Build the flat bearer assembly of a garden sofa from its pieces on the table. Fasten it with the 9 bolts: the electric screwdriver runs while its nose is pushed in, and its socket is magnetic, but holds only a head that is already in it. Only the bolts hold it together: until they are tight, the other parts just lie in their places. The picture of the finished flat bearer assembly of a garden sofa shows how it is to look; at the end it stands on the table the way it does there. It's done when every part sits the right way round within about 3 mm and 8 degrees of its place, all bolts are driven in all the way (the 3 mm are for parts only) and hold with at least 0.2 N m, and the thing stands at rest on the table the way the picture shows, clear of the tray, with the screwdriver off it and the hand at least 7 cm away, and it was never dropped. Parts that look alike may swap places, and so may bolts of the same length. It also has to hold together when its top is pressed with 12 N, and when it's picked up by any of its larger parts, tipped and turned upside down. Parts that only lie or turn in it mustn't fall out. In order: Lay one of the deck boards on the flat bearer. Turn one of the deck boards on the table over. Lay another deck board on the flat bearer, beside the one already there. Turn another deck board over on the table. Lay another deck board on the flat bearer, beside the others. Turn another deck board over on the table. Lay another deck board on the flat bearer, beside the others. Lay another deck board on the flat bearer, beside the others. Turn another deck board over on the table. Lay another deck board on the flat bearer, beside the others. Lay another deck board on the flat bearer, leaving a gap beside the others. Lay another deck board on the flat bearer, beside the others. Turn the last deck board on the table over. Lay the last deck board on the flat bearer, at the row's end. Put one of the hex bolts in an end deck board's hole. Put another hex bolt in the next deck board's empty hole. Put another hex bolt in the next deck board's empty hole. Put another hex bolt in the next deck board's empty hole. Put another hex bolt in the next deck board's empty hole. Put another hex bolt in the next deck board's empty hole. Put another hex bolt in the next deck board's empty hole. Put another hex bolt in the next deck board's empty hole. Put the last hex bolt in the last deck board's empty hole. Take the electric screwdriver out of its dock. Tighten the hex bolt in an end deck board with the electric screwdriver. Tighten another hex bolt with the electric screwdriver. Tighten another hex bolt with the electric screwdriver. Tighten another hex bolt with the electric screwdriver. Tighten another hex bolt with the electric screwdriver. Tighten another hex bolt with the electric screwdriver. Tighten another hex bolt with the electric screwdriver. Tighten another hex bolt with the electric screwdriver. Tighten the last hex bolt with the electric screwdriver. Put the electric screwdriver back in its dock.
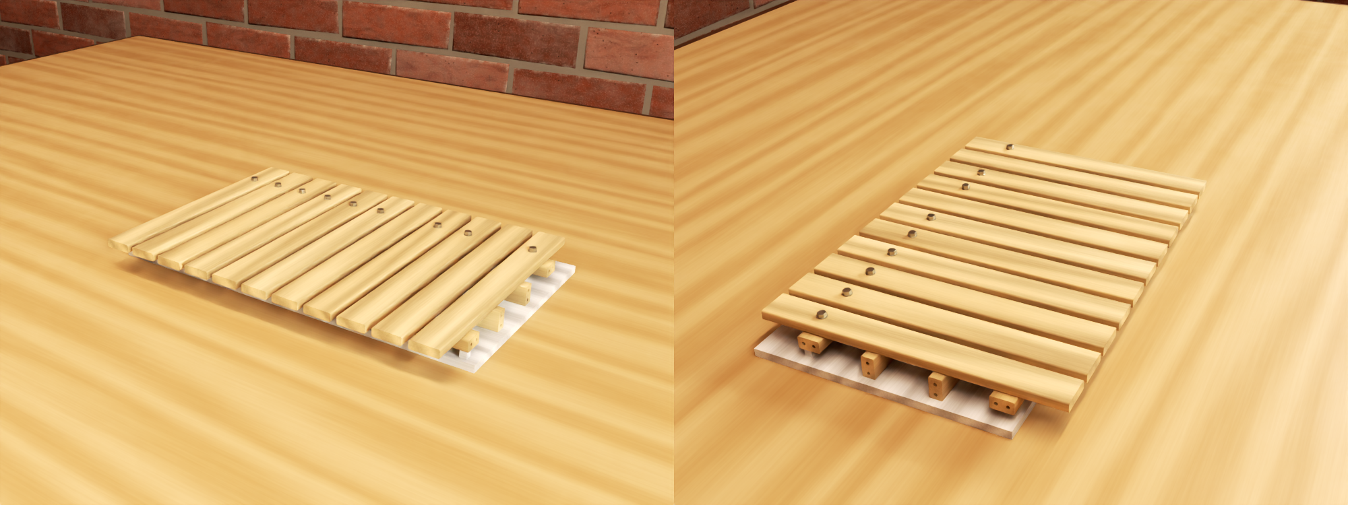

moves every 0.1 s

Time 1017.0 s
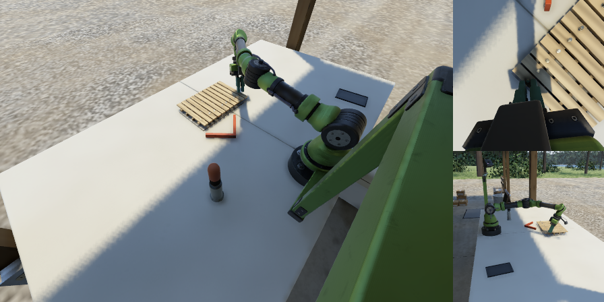C554 R523625444508594466402502480011e530570386

hold
hold
hold
hold
hold
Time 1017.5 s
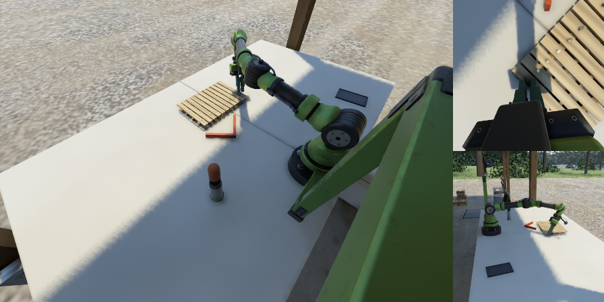C554 R523625444508594466402502480011e530570386

hold
hold
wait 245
R500497500
R499493500
R498485498500499501500
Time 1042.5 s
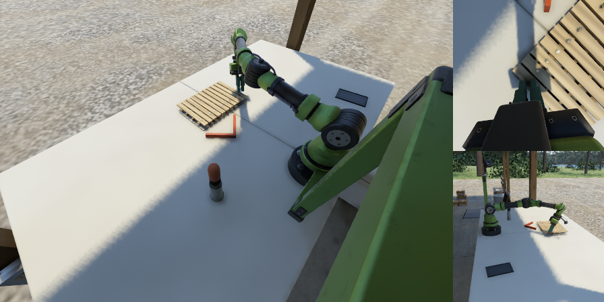C554 R523624444508594466402502481011e530570386

R497476495500498501500
R493469488501495500505
R490465480502491500500
R486463472502487500500e482473468
R483462469502485500500
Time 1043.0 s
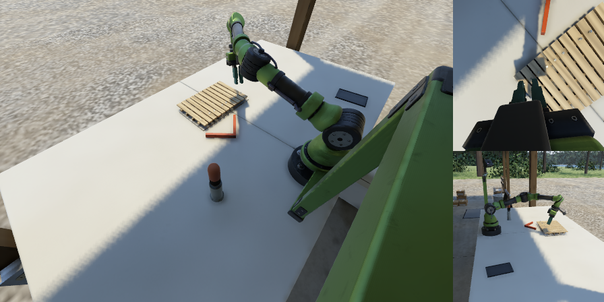C554 R518608436511595470405501468016e525558376

R482464466502484501503
R483468463502483501500
R483472460502482501503
R481475458502482501500
R482477457502482501503
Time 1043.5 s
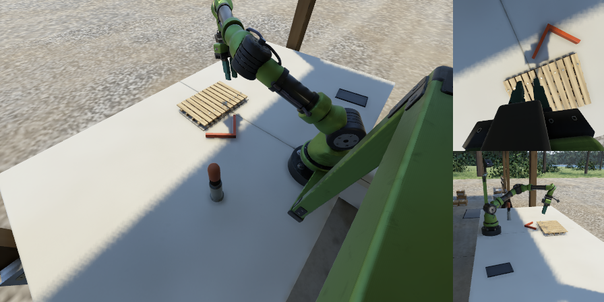C554 R509591415517596479420501440022e519543353

R483479457502481502500
R484480456502481502503
R485481456502481502500e506485455
R486481456501481502503
R486481455501481502500
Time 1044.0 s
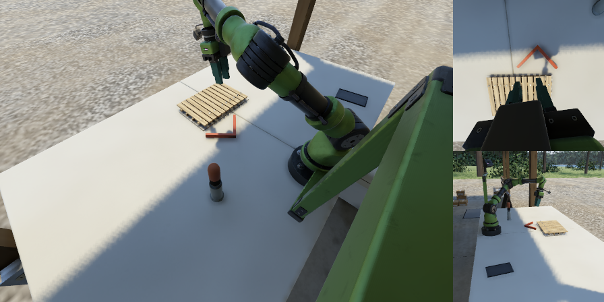C554 R500580392519598489445501416031e522534328

R489484463501484502503
R494491476500490501500
R497496486500494501500
R498497489500496501500
R500499491499497499500e512487499
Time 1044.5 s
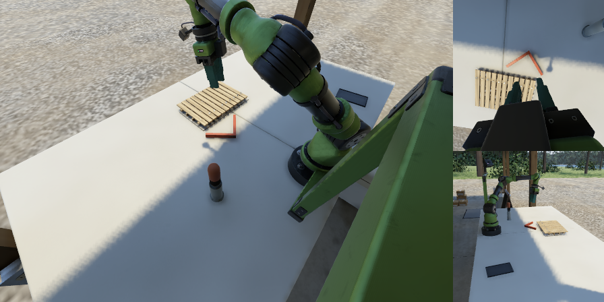C554 R497576380518598494462501408034e527529317

R502500491498497498500e533465514
R497496489500495501500e545457521
R494493487502494503500e535471513
R495494484502493502503e524483503
R496494471501489502500e531481505
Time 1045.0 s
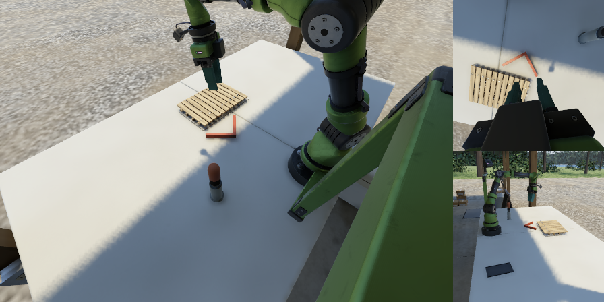C554 R496574374517598496470501405034e544514323

R495492460500484503506
R496492455500481503500
R497494455500481503503
R497495455500481503500
R498497455500481503503e521493508
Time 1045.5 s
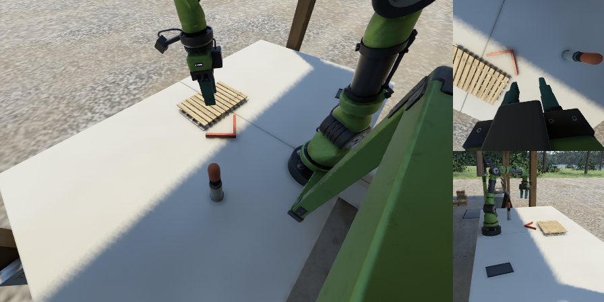C554 R494570350512599502504501400043e561506327

R498497456499481503500
R499498456499481503503e512496505
R500501455499481503500
R501504457498481503503
R502508456498481503500e505499502
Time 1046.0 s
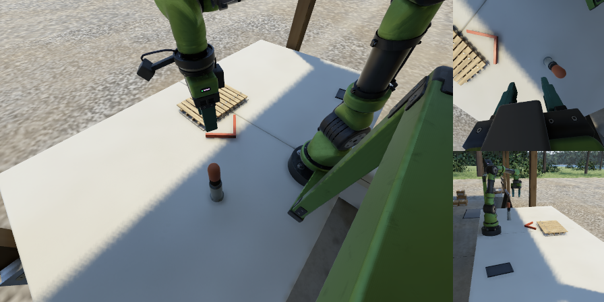C554 R493570326505600504539501408052e568504328

R503512458498481503503
R503515461498482503500
R504516463498484502500
R503513474498489501500
R502508484499493501500
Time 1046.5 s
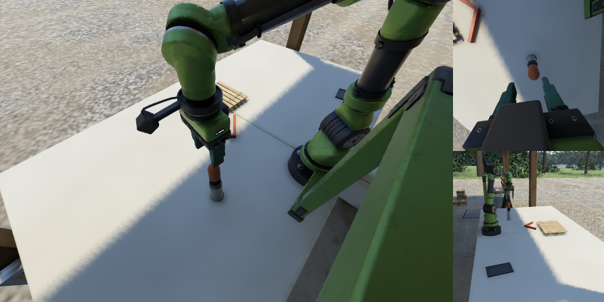C554 R495577307500600502564501423055e568504327

R501504493
R501501498500499500504
hold
hold
hold
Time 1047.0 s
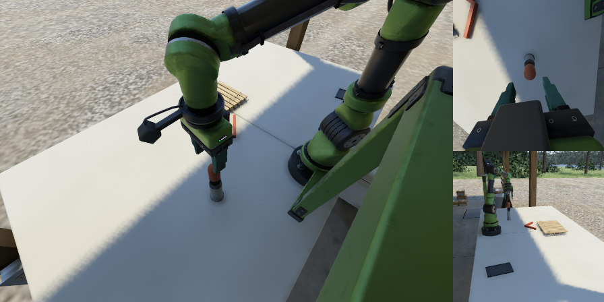C554 R495578305500600502566501425059e568504327

R499500500499500500497
hold
R500500501500500500500
R500500500500500500507
R500500500
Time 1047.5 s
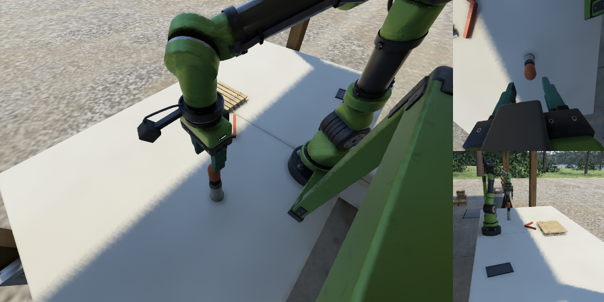C554 R495578305500600501566501425056e568504327

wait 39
R500500500500500500503
R501503500
R502507499500500500496
R503515499
R504523499500500500493
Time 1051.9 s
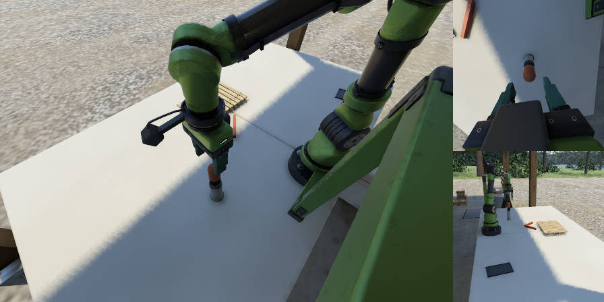C554 R496582305500600501566501425059e568504327

R503530499
R501534500
R500537501e486504501
R500537502
R500531501
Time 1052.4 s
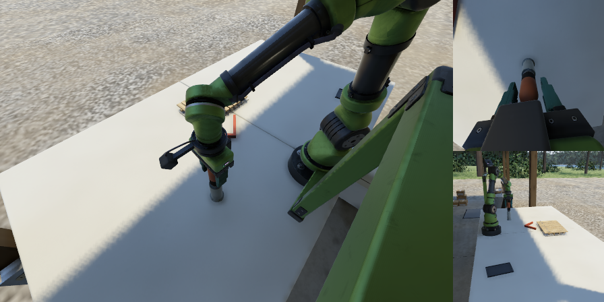C554 R497600305500600501567500425050e562505327

R500523500
R500514500
R500507500
hold
hold
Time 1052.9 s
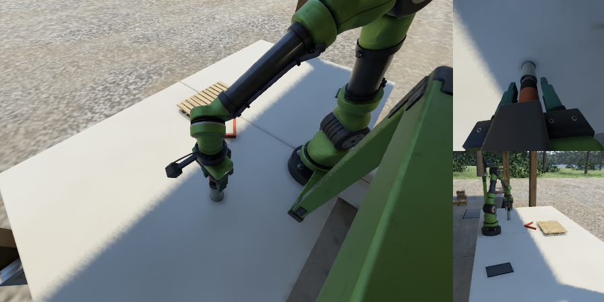C554 R497607305500600500567500425050e559507326

R500500500500500500460
R500500500500500500460
R500500500500500500460
R500500500500500500460
R500500500501500500490
R500500500501500500490
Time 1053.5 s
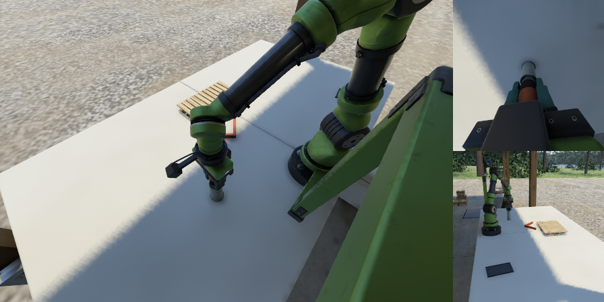C554 R497607305500600501567500425033e559507326

R500500500500500500490
hold
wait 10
R500499500
R500497500
R500492499
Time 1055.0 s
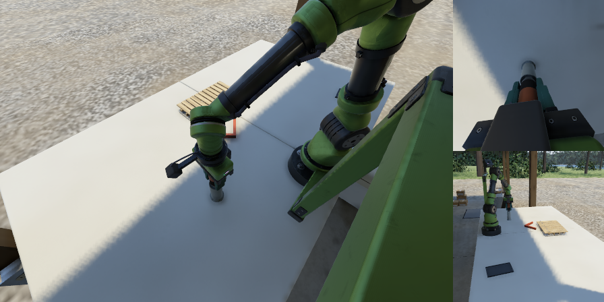C554 R497607305500600501567501425033e559507326

R500483499
R500472499
R500462500
R500455500
R500451501
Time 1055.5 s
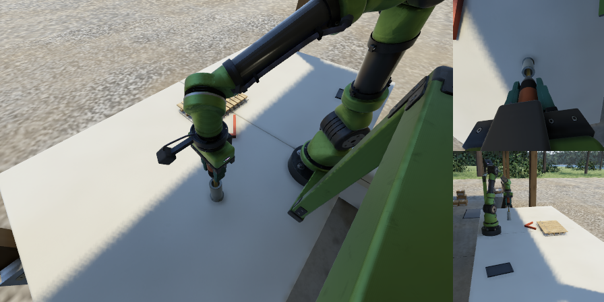C554 R497591305500600501566501425033e566504327

R499453504500498500500
R498463514500495500500
R497476526500491500500
R495491539500486500500
R494501547500483500500
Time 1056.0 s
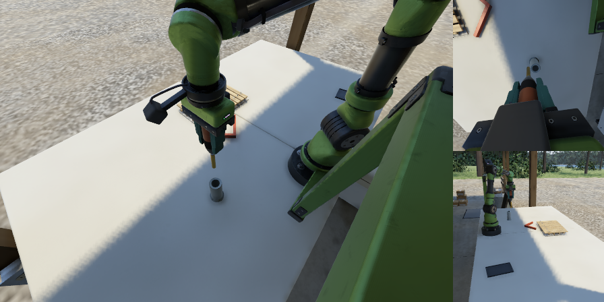C554 R496575313500600501574501432033e571503330

R494504551500482500500
R495503552501481500500
R497502552501481500500
R499502551500482500500
R501501551500482500500
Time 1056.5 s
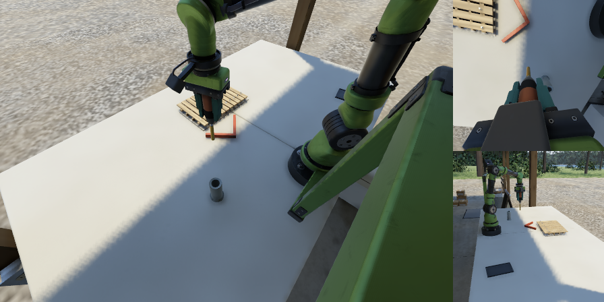C554 R494576343500600501593500463033e569503334

R502501552500482500500
R503502553501482500500
R505503554501482500500
R507504553500482500500
R510505552500482500500
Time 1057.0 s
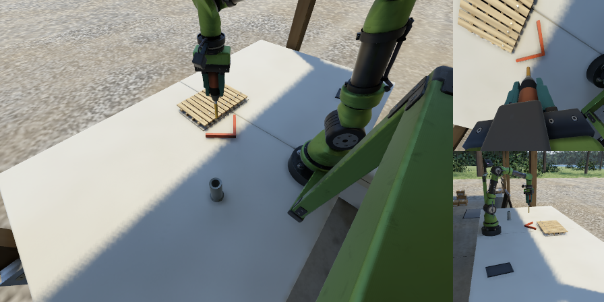C554 R496578372500600501600500496033e565505339

R511505551500482500500
R513505551501483500500
R515505550501483500500
R516504550500483500500
R518504548500483500500
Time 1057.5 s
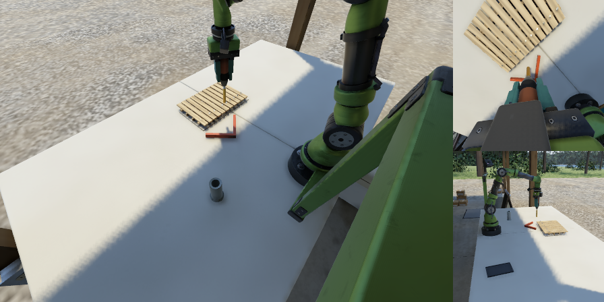C554 R503581399501600501596499527033e560508348

R519504547500483500500
R518505547501483500500
R519506547501483500500
R521506547500483500500
R523506545500484500500
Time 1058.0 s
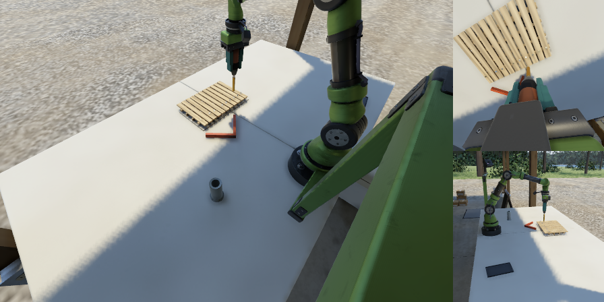C554 R514584424501600500583499556033e557513362

R523508542500484500500
R520511537501486500500
R515513527501490500500
R509513516501494500500
R504511507
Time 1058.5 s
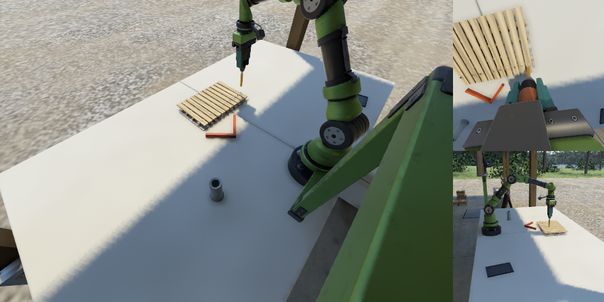C554 R523591441501600501569499572033e557520373

R500507501
hold
hold
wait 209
R500500500
R500502500
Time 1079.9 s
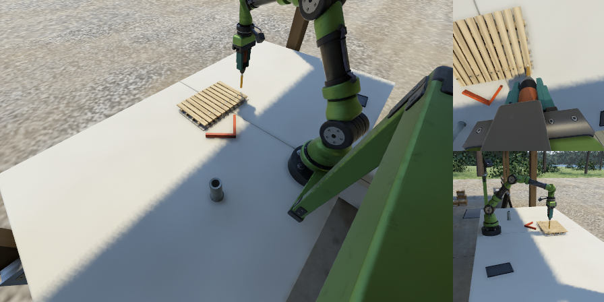C554 R523593441501600501569499572033e557520373

R500505499
R500507499
R500509499
R500510500
R500509500
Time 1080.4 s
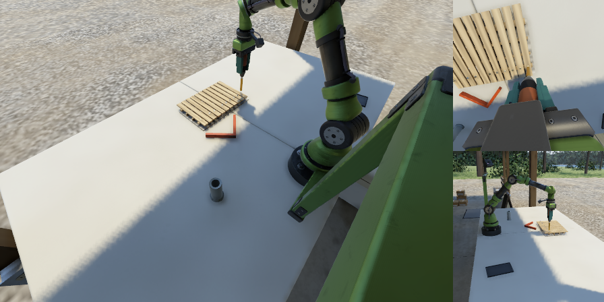C554 R523597441501600501569499572033e557520374

R500506500
R499504500
R499503500
R500504500
R500504500
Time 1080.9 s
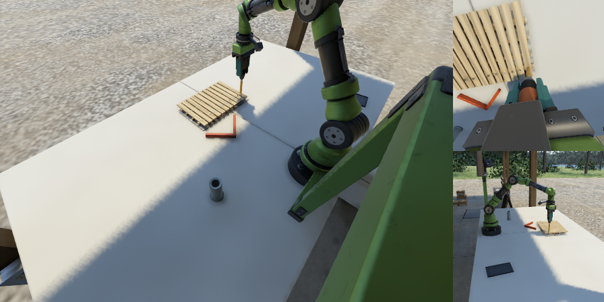C554 R523600441501600501569499572033e556521374

R500505500
R500506500
R500507500
hold
R500506499500500501500
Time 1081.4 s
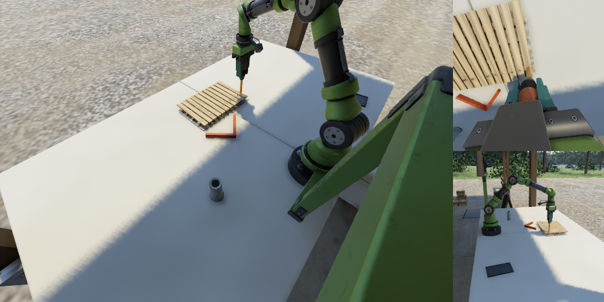C554 R523601441501600501569499572033e556521375

hold
R500506500
hold
hold
hold
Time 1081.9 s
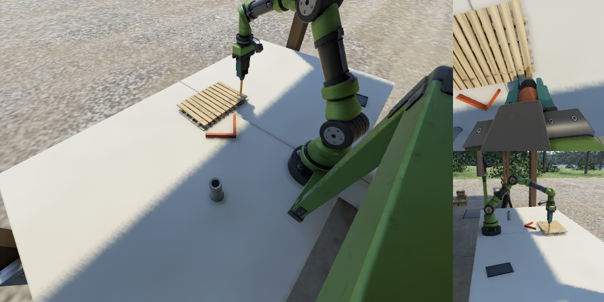C554 R523601441501600500569499572033e556521375

hold
R500506500
hold
hold
hold
